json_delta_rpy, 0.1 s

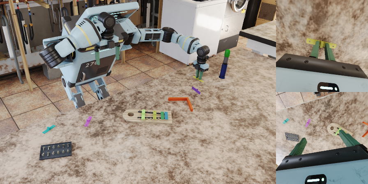R 417 -115 345, 0 -1 -100, 0 100 -1, 110. L 456 646 19, 0 0 -100, 100 -5 0, 20. Base. Camera 1482 -771 915, -66 54 -53, 62 79 3

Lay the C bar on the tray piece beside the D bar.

{"left": {"position": {"x": 0.1, "y": 0.1, "z": -1.1}}}
